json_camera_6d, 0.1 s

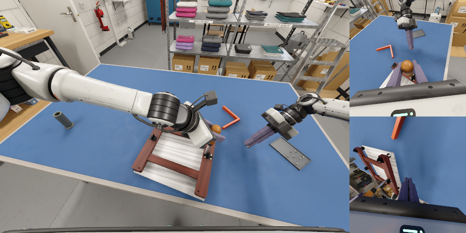R 327 122 558, -65 65 38, 73 68 7, 2. L 151 61 444, 67 29 68, 32 71 -63, 35. Base. Camera 580, 0 -66 -75
{"right": {"position": [0.327, 0.122, 0.558], "rotation": [0.218, -0.324, 0.921, 0.726, 0.684, 0.068], "gripper": 0.002}, "left": {"position": [0.151, 0.061, 0.444], "rotation": [0.663, -0.643, -0.384, 0.325, 0.708, -0.627], "gripper": 0.035}, "base": [0.000, 0.000, 0.000]}

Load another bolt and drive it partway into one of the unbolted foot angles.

{"right": {"position": [0.306, 0.119, 0.554], "rotation": [0.375, -0.118, 0.919, 0.632, 0.758, -0.161], "gripper": 0.000}, "left": {"position": [0.151, 0.064, 0.448], "rotation": [0.665, -0.643, -0.380, 0.326, 0.708, -0.627], "gripper": 0.000}, "base": [0.000, 0.000, 0.000]}
